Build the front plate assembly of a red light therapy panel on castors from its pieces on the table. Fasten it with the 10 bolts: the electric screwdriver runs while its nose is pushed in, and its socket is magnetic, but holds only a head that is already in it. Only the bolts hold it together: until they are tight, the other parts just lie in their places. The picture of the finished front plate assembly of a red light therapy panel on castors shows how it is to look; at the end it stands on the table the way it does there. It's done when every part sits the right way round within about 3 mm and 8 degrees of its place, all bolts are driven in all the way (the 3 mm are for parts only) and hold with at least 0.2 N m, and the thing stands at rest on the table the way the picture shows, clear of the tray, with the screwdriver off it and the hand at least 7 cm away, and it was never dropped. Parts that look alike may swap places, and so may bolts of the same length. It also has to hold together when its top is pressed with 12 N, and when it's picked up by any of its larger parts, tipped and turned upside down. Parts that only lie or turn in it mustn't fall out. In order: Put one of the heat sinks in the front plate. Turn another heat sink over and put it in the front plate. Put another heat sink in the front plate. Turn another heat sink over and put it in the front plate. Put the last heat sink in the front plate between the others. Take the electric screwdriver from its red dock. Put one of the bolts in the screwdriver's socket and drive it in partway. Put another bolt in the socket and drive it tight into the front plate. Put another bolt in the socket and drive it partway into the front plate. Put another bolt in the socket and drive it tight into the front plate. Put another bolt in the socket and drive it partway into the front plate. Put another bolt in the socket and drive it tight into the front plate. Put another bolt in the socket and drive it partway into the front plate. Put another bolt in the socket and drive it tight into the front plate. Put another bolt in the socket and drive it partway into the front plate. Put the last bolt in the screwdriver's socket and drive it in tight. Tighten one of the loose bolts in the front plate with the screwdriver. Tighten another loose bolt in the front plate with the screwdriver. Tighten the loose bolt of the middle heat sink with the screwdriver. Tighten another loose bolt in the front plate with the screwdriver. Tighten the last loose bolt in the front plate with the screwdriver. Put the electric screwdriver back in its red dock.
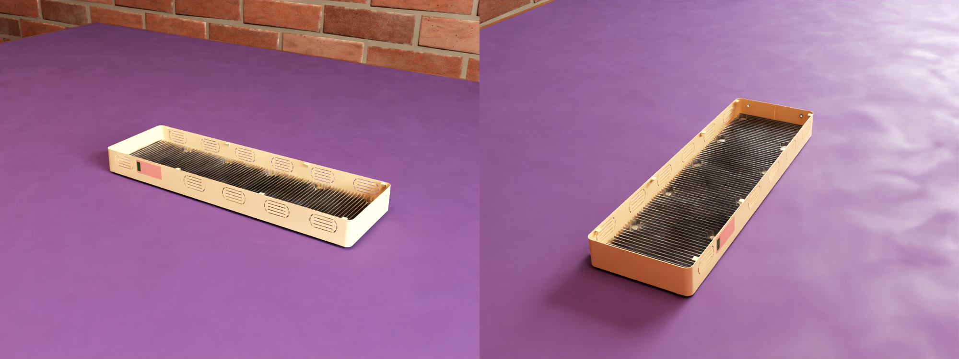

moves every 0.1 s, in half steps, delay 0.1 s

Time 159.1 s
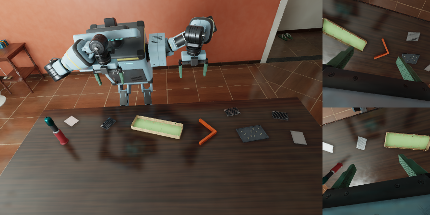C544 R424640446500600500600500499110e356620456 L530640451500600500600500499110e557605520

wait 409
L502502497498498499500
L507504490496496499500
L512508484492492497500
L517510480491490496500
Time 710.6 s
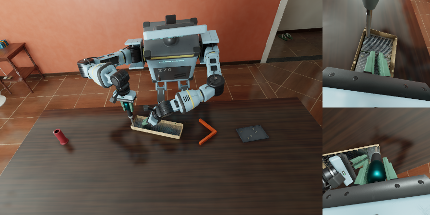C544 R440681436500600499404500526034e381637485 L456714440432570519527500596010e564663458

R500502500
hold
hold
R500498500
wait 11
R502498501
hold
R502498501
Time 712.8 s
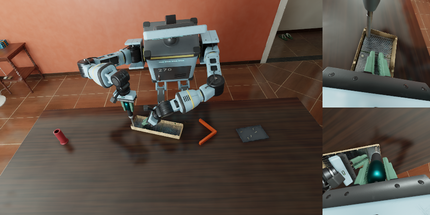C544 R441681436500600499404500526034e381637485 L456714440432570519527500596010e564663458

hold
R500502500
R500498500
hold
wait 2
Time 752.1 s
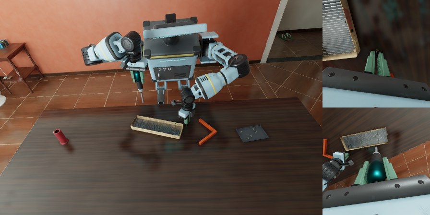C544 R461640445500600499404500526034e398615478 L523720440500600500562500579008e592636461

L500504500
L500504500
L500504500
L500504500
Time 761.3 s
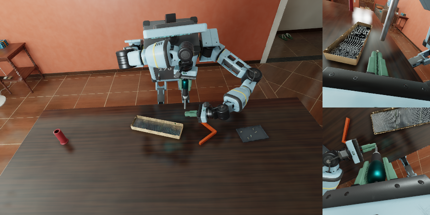C544 R521657445500600499404500528034e447615463 L521704445407526526527500596002e625674484

R502522497500538500500
R500522500500540500500
R499516502500538500500
R497510500500532500500 L500498500
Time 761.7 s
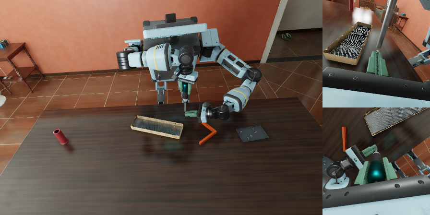C544 R521662444499600500415500553034e447616463 L521704445407526526527500596002e625674484

R500504500500518500500
R500500500500500500500
R502500501500482500500
R500502500500464500500
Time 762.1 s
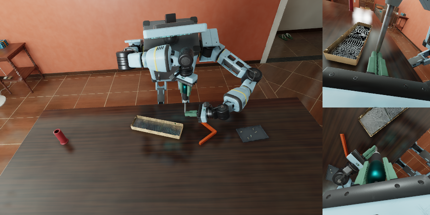C544 R521663444499600500423500564034e447616463 L521704445407526526527500596002e625674484

R502502501500446500500
R502500501500432500500
R500500500500428500500
R500500500500428500500
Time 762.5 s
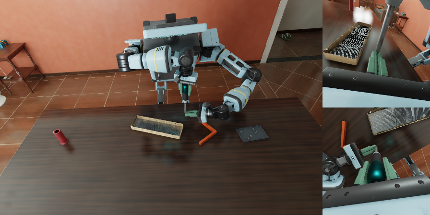C544 R521664444499600499405500530034e447619462 L521704445407526526527500596002e625673484

R500500500500428500500
R500498500500428500500
R500498500500428500500
R500498500500434500500
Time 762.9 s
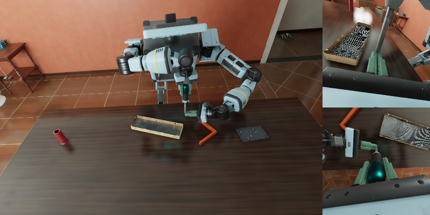C544 R521664444500600499403500475034e447622461 L521703445407526526527500596002e625674484

R500498503500450500500
hold
R499498502500522500500
R500498500500558500500
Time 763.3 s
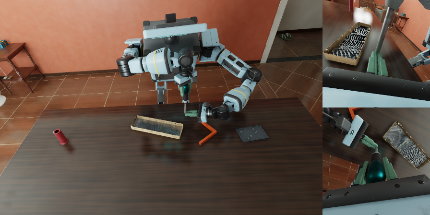C544 R521664445501600499418500443034e447624460 L521704445407526526527500596002e625674484

R498498499500572500500e498482506
R498498499500574500500
R499498502500574500500
R500498500500572500500
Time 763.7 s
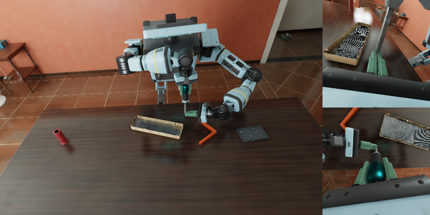C544 R521664444500600499401500489034e446621461 L521704445407526526527500596002e625674484

R500498500500572500500
R500498500500570500500
R500498500499560502500
R500496500500544500500
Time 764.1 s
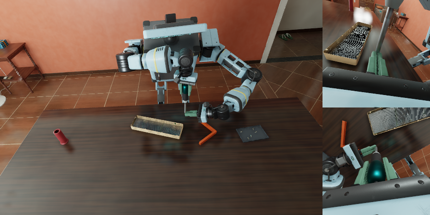C544 R521664444500600499409500542034e446618462 L521704445407526526527500596002e625674484

R500496500500518500500
R500496500500498500500
R500496500
hold
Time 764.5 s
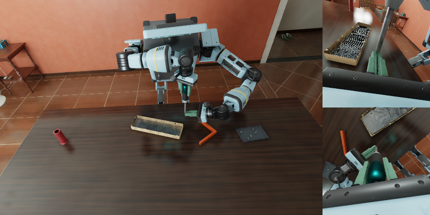C544 R521664444499600499418500557034e447617462 L521703445407526526527500596002e625674484

hold
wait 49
L499502502501500498514
L499502502501500498508
hold
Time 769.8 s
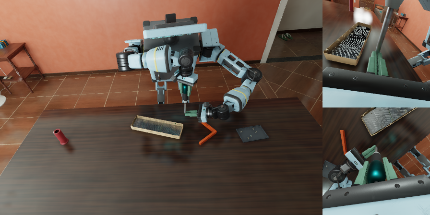C544 R521664444500600499418500557034e446617462 L521704445407526526526499596004e625674484

hold
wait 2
R499498502 L500500500
R499494502
R500490500
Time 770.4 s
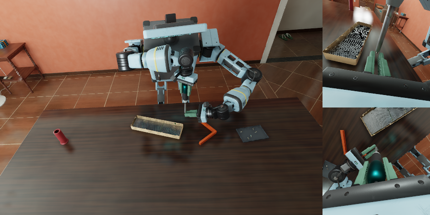C544 R521664445499600499418500557034e446617462 L521704445407526526527499596010e625674484

R500486500
R500486500
R501486498
R500488500
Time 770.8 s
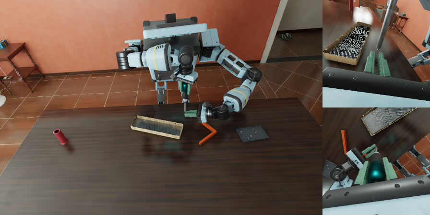C544 R521661444499600499418500557034e447616463 L521704445407526526527499596010e625674484

R496490499500498500500
R486492500
R468494497500496500500
R450496494500494500500 L496500499498500499500
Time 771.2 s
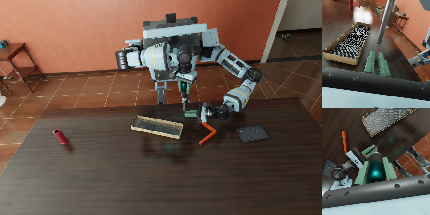C544 R519659444499600499417500556034e446615463 L521704445407526526527499596010e625674484

R428500491500492500500 L486500500
R413502492500490500500 L471502496499500494500e485490480
R404506491500490500500e411508511 L447502495496500488500
R401510491502488501500 L429502494494500484500
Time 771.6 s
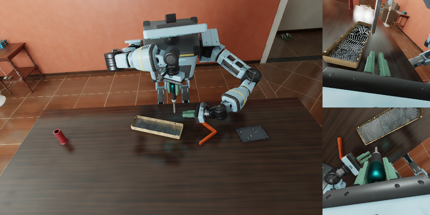C544 R502660442500600499413500550034e431617463 L516704444408530525526499596010e624673482

R399510490502488501500 L411504494494500481500
R401512491500488500500 L403506492495500479500
R404512493500488500500 L400506493493500478500e418456439
R407510493500488500500 L400506493495500477500
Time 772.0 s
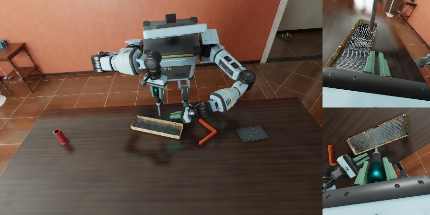C544 R480663440500600499409500542034e411621468 L496705443413544524527500596010e611668471

R405508492500490500500 L401504491495498477500
R404508493500490500500e430516541 L401506491493498478500
R404510491500488500500 L401506491492500477500
R409512487500488500500 L405506492493500478500
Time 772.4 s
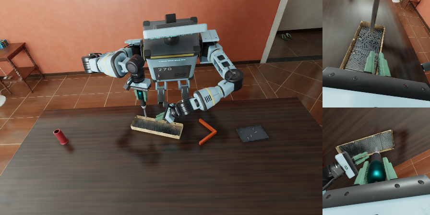C544 R459665439500600499406501534034e395626476 L474707441422559522527499596010e589657460

R419516489502492501500 L421510493494500481500
R436518494499494502500 L439516493495498487500
R458524497499494502500 L461524497497498490500
R477526498 L477528498
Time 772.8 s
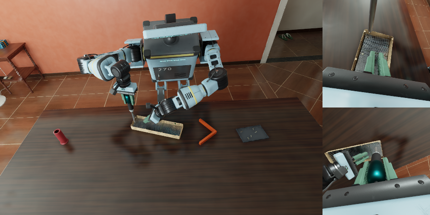C544 R442670437500600498404500528034e384631484 L458710440431569519527500596010e567651457

R491520499 L491524499498500499500
R497512500 L500518500
R500504500 L500510503
hold
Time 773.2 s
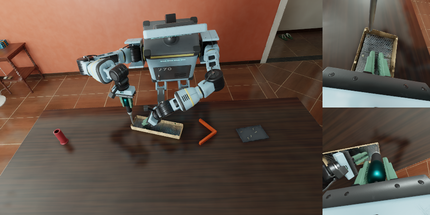C544 R440674437500600499404500527034e382633485 L456714439432570519527500596010e562654457

hold
hold
hold
hold
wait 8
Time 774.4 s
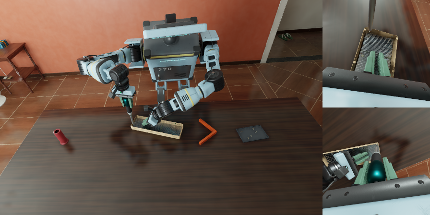C544 R440674436500600499404500527034e382633485 L456715440431570519527500596010e562654457

hold
hold
hold
hold
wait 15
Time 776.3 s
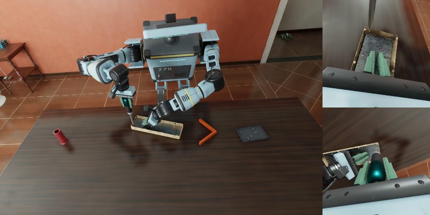C544 R440674436500600499404500527034e382633485 L456715440431570519527500596010e562654457

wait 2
R500500500
R498504499
R500508497
R500508497
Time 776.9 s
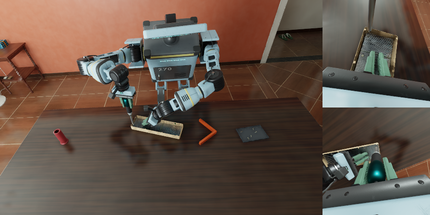C544 R440675436500600499404500527034e382634485 L456715440431570519527500596010e562654457

R500508500
R500508500
R500508500e498498503
R500508500 Le497492500
